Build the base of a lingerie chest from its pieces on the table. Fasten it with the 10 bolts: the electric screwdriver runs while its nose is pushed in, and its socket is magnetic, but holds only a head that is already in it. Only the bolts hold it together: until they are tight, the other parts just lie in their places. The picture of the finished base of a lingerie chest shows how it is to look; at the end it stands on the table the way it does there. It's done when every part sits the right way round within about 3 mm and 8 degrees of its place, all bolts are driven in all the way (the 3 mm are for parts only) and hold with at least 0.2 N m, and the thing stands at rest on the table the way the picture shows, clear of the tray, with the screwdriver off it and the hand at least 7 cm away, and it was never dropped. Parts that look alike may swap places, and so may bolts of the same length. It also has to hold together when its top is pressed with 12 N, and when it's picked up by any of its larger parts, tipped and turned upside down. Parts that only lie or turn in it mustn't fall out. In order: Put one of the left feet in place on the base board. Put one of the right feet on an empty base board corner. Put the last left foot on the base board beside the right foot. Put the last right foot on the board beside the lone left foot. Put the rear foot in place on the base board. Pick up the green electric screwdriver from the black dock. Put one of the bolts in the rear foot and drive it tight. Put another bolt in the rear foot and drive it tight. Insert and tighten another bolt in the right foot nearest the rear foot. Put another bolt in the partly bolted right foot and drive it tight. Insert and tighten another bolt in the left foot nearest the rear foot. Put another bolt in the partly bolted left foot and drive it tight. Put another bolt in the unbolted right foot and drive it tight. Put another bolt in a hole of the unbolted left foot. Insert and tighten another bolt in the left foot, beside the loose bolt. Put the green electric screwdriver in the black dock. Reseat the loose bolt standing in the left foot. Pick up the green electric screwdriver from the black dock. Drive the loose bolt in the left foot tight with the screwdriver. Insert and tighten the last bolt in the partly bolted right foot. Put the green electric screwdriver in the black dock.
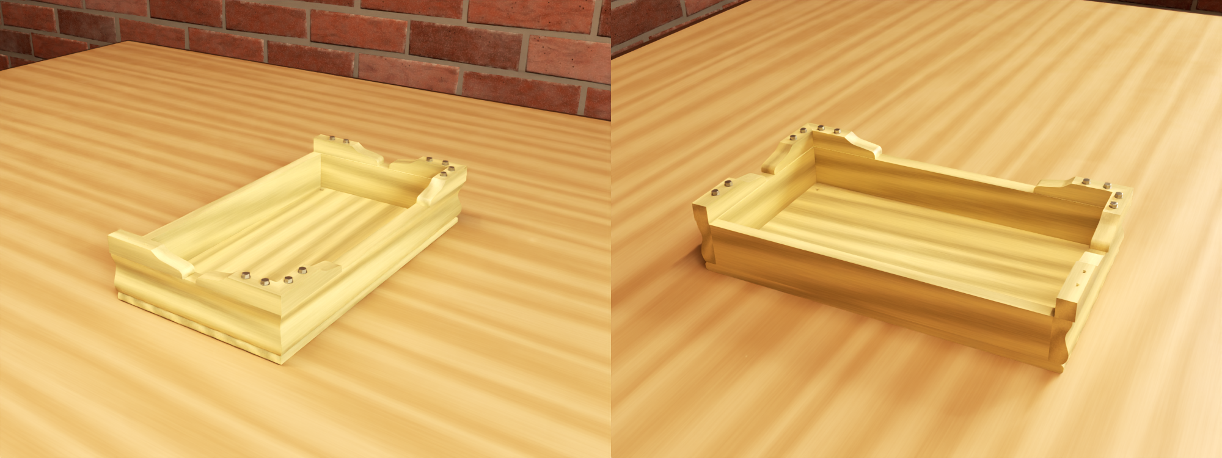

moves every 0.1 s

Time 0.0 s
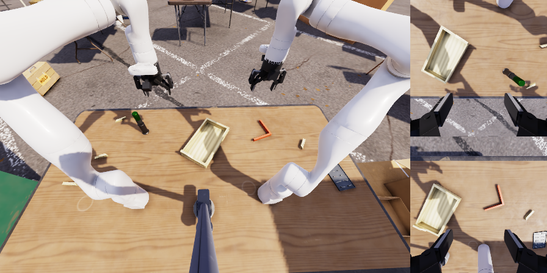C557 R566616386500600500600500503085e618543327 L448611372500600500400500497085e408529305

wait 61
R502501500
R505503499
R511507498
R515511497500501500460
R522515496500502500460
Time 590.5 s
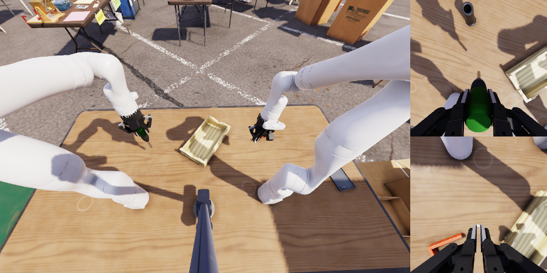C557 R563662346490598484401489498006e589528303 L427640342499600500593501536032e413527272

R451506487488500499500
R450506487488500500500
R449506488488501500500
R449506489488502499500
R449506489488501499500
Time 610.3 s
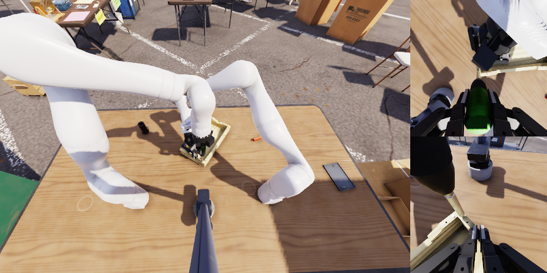C557 R485685333515571432402500479005e534582367 L496652326499600499563501578032e431532310

hold
L499505502
hold
L499505501
hold
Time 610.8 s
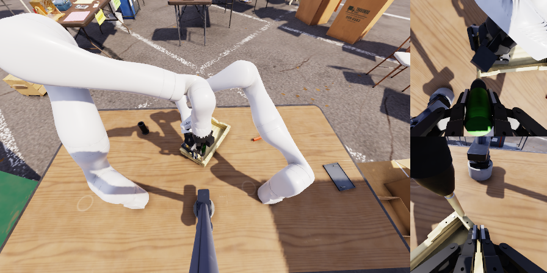C557 R485685333515571432402500479005e534582367 L496652327500600498563502578033e431532310

hold
L500504500
hold
hold
hold
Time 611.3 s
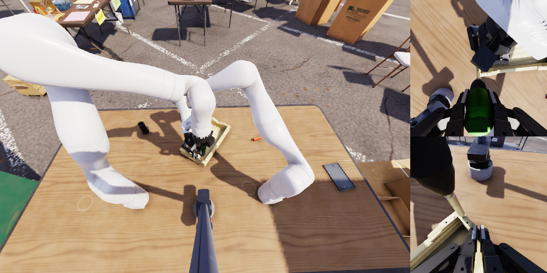C557 R485685333515571432402500479005e534582367 L496652327500600499563501578033e431532310

L500505500
L499504500
L499504500
hold
hold
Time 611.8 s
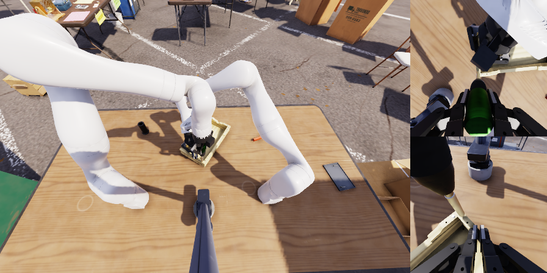C557 R485685333515571432402500479005e534582367 L496653327500600499563501578033e431532310

hold
L499505500
hold
hold
L499505500
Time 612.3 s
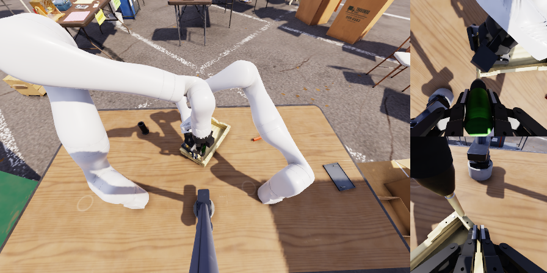C557 R485685333515571432402500479005e534582367 L496653327500600499563501578033e431532310

hold
hold
hold
hold
hold
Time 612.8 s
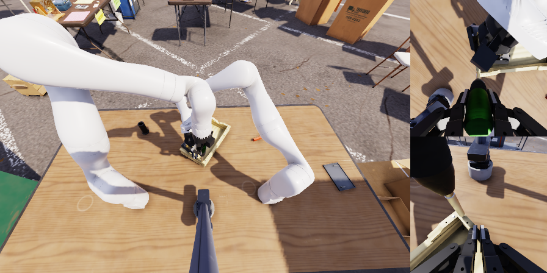C557 R485685333515571432402500479005e534582367 L496653327500600499563501578033e431532310

hold
hold
L499505500
hold
hold
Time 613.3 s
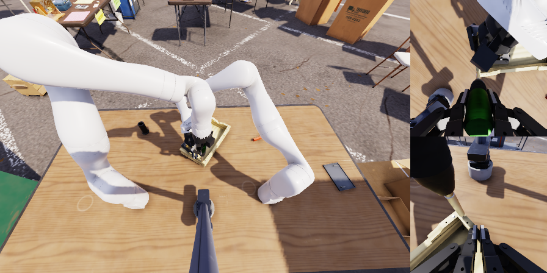C557 R485685333515571432402500479005e534582367 L496653327500600499563501578034e431532310

hold
L499505500
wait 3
L499506500
hold
L499506500
hold
hold
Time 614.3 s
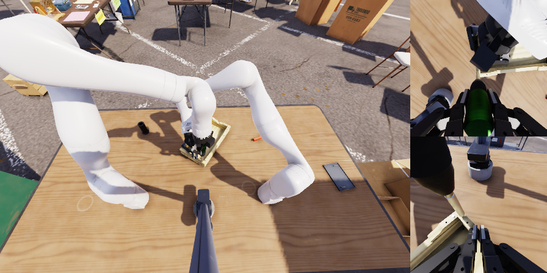C557 R485685333515571432402500479005e534582367 L496653327499600500563501578034e431532310

hold
L499506500
hold
hold
L499506499
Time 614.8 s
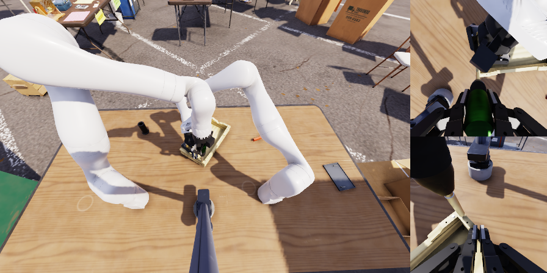C557 R485685333515571432402500479005e534582367 L496653327500600499563501578034e431532310

hold
hold
hold
hold
hold
L499507500
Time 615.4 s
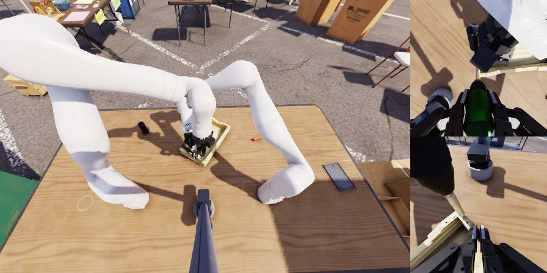C557 R485685333515571432402500479005e534582367 L496653327500600500563501578034e431532310

hold
hold
hold
hold
L498505499
